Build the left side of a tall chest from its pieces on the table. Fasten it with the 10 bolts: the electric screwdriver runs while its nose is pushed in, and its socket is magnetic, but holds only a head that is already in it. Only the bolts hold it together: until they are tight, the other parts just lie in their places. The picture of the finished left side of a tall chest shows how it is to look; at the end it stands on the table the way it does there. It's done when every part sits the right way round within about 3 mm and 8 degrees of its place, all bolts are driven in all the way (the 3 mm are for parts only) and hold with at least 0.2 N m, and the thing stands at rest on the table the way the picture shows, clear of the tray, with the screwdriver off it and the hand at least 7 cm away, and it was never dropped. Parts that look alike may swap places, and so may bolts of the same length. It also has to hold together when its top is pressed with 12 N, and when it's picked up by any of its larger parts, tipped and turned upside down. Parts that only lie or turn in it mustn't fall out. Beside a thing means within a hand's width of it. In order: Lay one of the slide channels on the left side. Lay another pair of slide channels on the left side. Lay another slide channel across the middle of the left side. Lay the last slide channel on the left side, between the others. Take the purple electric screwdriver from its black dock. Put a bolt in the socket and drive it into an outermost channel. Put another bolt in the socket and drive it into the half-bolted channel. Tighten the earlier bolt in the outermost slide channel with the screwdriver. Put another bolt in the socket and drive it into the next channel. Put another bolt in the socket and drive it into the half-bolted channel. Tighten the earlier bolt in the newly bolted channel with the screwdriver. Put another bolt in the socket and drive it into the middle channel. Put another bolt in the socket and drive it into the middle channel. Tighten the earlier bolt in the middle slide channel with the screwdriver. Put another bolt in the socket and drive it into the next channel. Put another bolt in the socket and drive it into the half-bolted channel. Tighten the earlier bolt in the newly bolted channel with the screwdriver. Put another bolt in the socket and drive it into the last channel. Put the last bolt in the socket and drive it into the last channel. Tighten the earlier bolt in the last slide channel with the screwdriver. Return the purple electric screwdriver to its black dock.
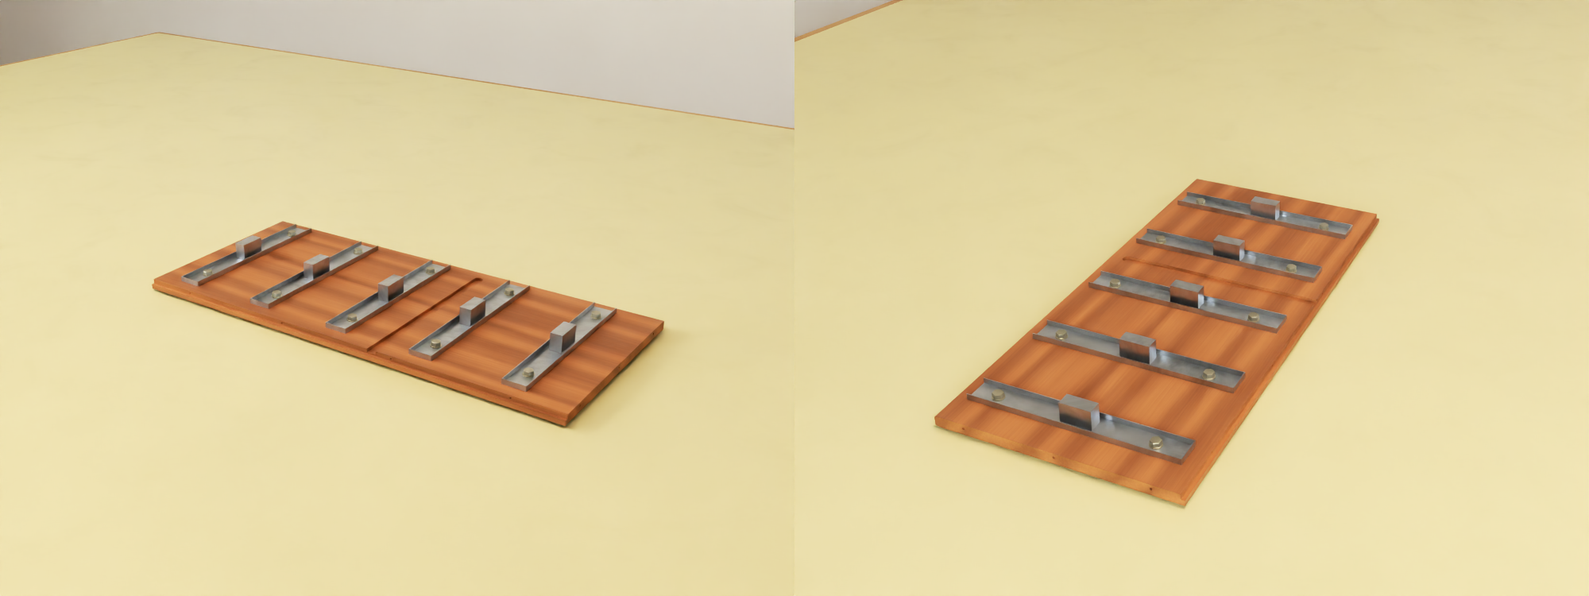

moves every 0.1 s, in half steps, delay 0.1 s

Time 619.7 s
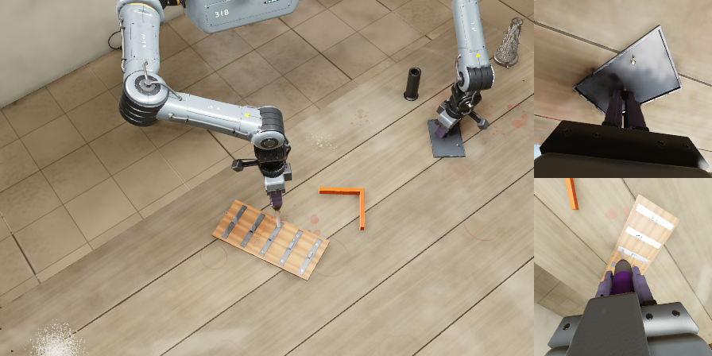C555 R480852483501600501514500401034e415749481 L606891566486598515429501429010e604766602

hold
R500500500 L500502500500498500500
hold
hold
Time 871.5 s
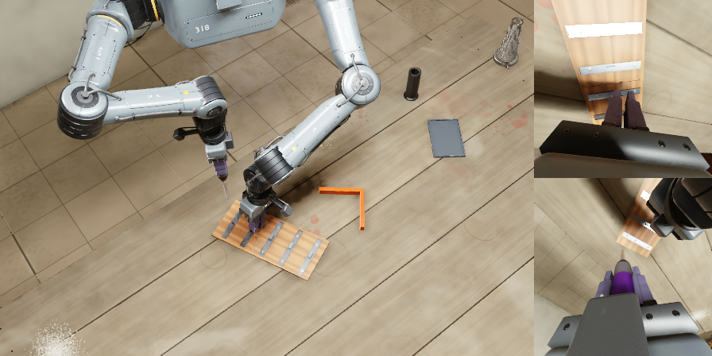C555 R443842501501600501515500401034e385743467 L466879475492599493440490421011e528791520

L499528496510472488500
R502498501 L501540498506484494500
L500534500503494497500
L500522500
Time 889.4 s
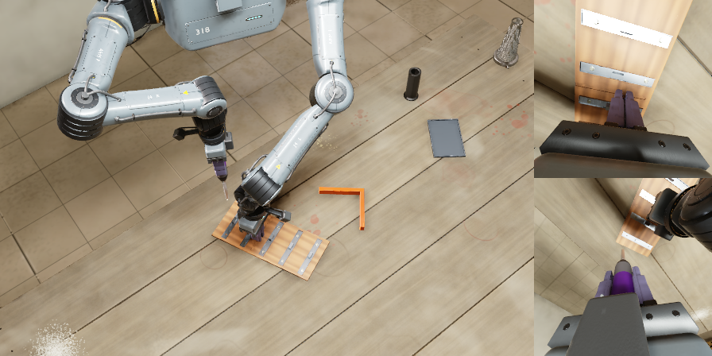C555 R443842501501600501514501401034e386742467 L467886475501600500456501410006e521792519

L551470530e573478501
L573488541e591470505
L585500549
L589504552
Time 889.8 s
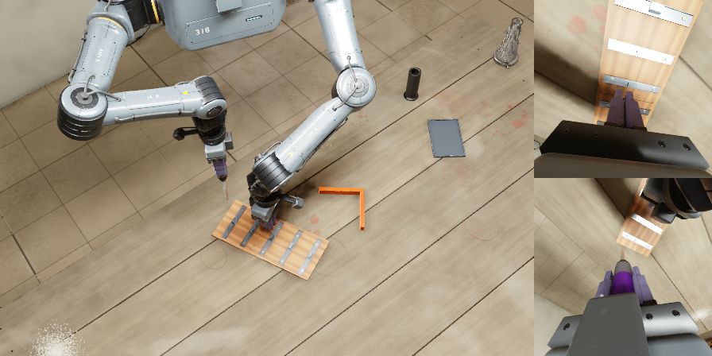C555 R444842501501600501514500401034e385743467 L480880482501600500456500410006e540788522

L591504553
L591500551
L591500553e584484555
L590502555
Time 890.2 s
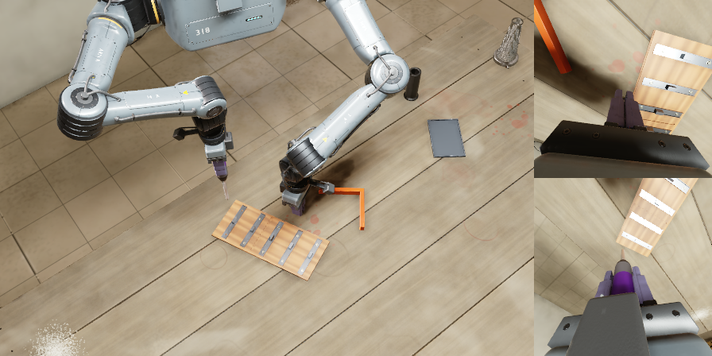C555 R444842501501600501514501401034e385742467 L500881494501600500456500410006e560786533

L591500553
R502498499 L589500552
R507500496 L587502551
R517502493 L589502552
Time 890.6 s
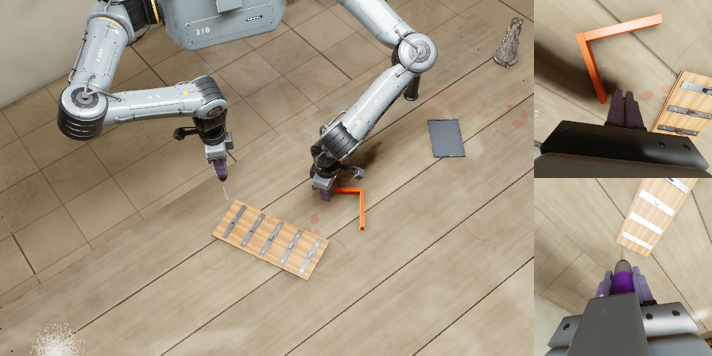C555 R444842501501600501514501401034e386743467 L523881507501600500456501410006e575782549

R533508487498500499500e530500499 L589500550
R541514483 L591500551
R535522488 L591500551
R526526491 L589500550e531460578
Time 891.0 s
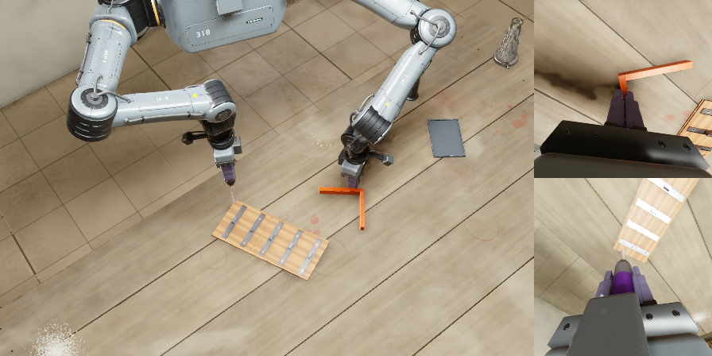C555 R451845498501600500514500401034e393744467 L541881517501600500456501410006e587776566

R512524495 L589502552
R503516497 L589502552
R498508499 L588502554
L589498552
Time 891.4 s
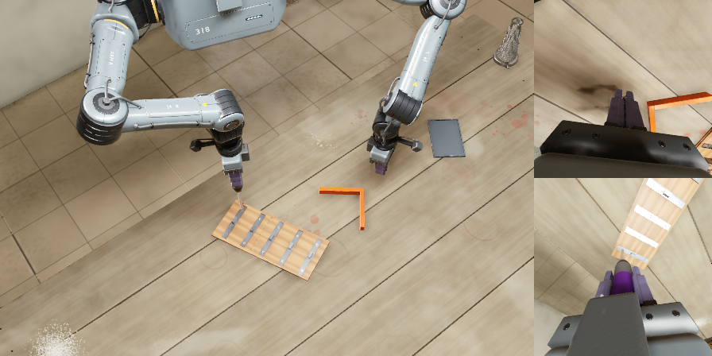C555 R453850497501600500514500401034e395747467 L561881528501600500456501410006e592768582

R500498500 L589498550
L587500550
L591500553
L589500552
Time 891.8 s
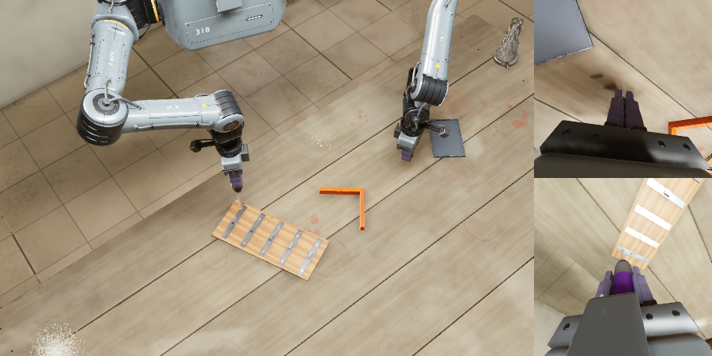C555 R453850497501600500514500401034e395747467 L581881539501600500456501410006e594761595

L589502552
L584502548
L573500543
L557502532
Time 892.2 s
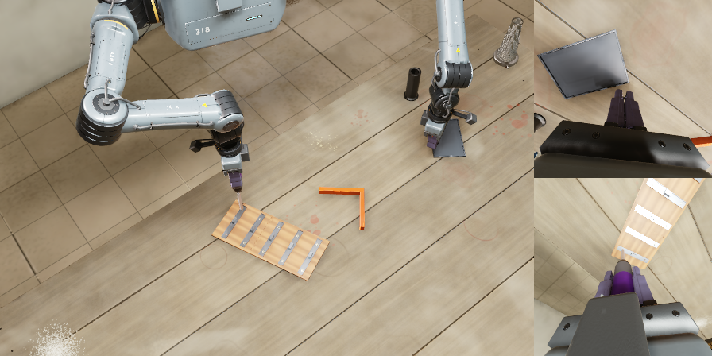C555 R453850497501600500514500401034e395747467 L600881551501600500456501410006e594757601

L543508524
L530516518
L519528512
L511534505
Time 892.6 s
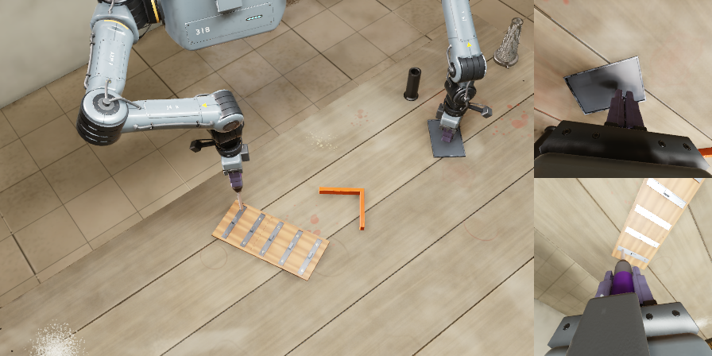C555 R453850497501600500514500401034e395747467 L609884556501600500456501410006e594758601

L506532502
L502526501
L500518500
L498510499500500500514
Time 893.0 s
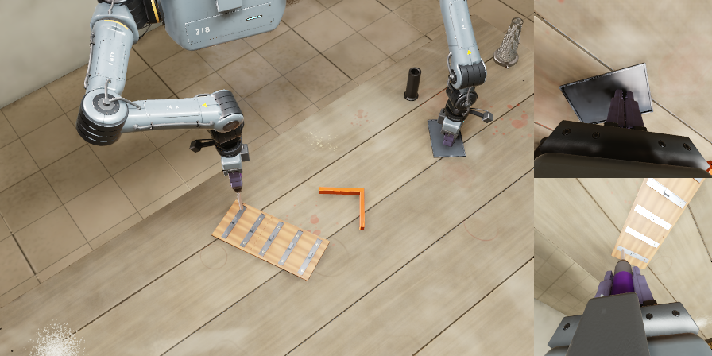C555 R453850497501600500514500401034e395747467 L610891556501600500456501410006e593762598

L500504500500500500505
L500502500
hold
hold
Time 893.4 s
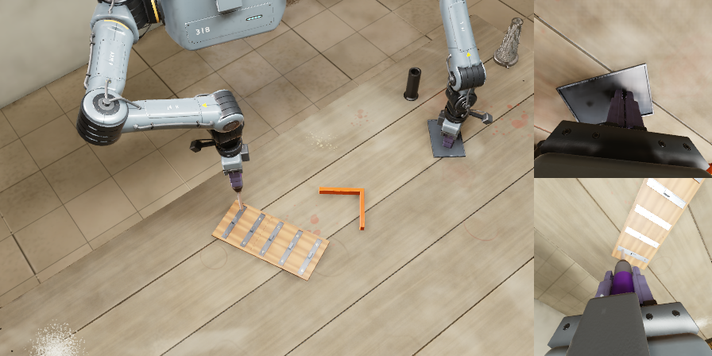C555 R453850497501600500514500401034e395747467 L610891556501600500456501410013e593762598

hold
L500496500
L500488500
L498480499499498502500
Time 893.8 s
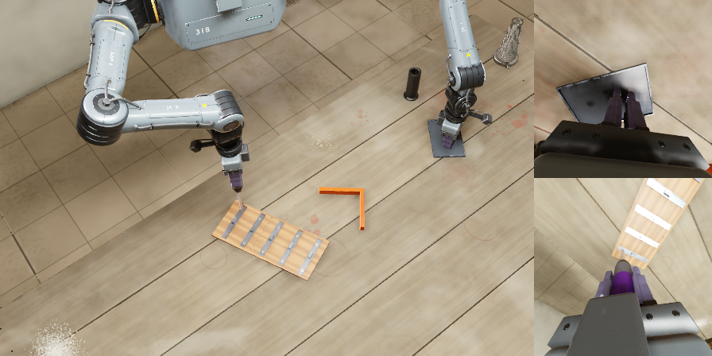C555 R453850497501600500514500401034e395747467 L610891556501600500456501410011e593761598

L495482503502496507500
L488486505506496514503
L484492505509494519500
L484496505510492522500e502508473
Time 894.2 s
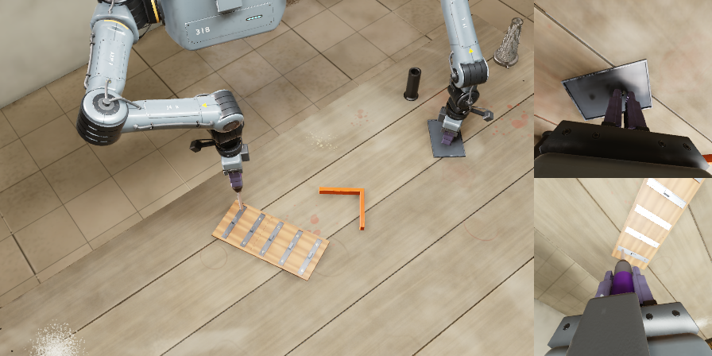C555 R453850497501600500514500401034e395747467 L608887557492600504459500409011e594761598

L484500504509492519500
L492502500505496512496
hold
L499500502
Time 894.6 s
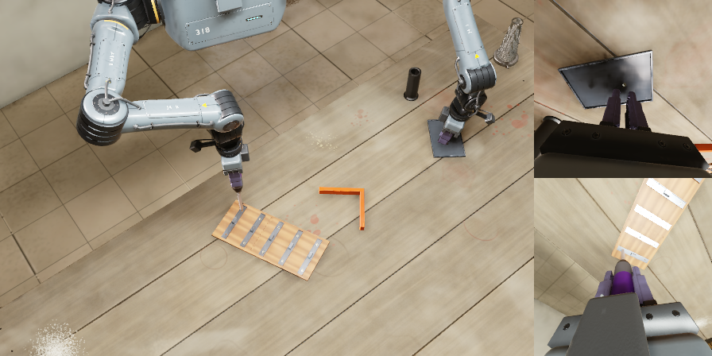C555 R453850497501600500514500401034e395747467 L606887558482598508462500407014e594762594

L500500500500500500506
L500500500
hold
hold
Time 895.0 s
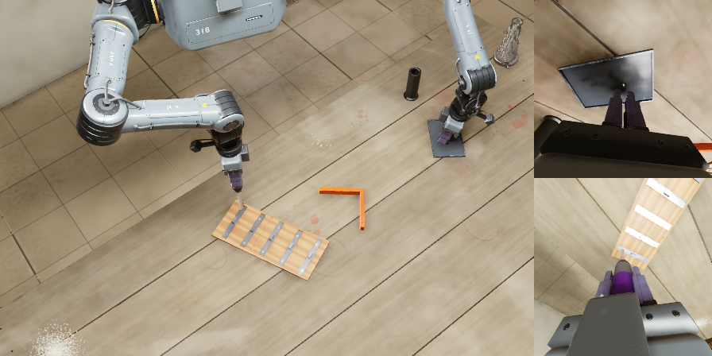C555 R453850497501600500514500401034e395747467 L606887558482598508462500407010e594762594

hold
hold
hold
hold
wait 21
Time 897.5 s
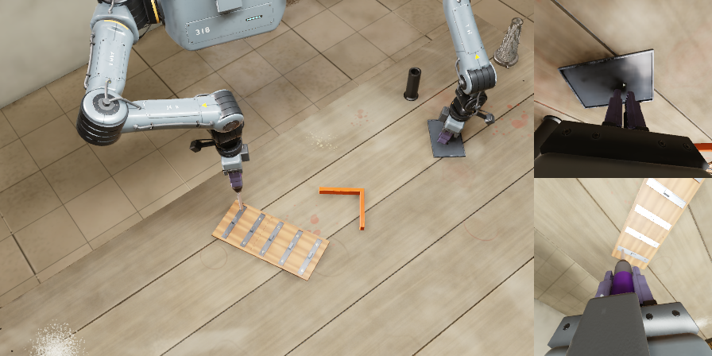C555 R453850497501600500514500401034e395747467 L606887558482598508462500407010e594762594

hold
hold
hold
hold
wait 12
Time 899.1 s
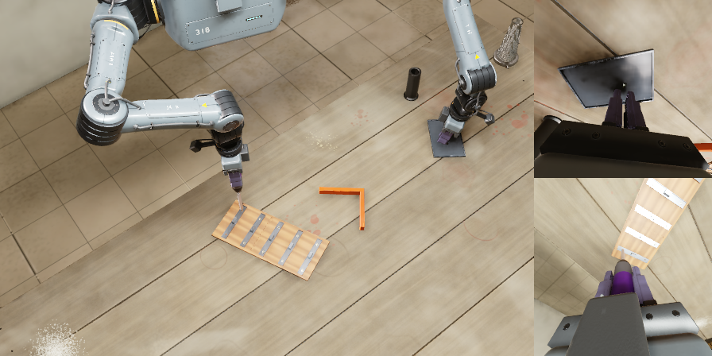C555 R453850497501600500514500401034e395747467 L606887558482598508462500407010e594762594

hold
hold
hold
hold
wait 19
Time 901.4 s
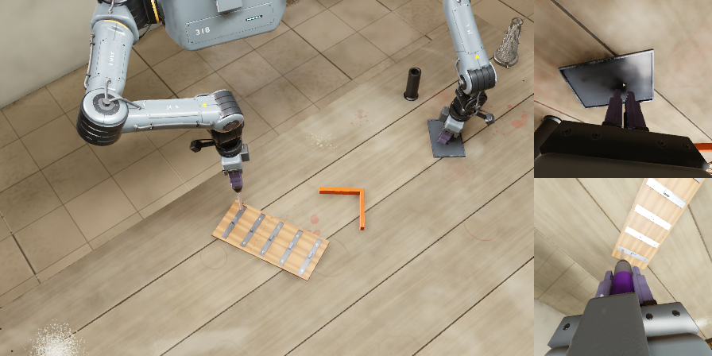C555 R453850497501600500514500401034e395747467 L606887558482598508462500407010e594762594

hold
hold
hold
hold
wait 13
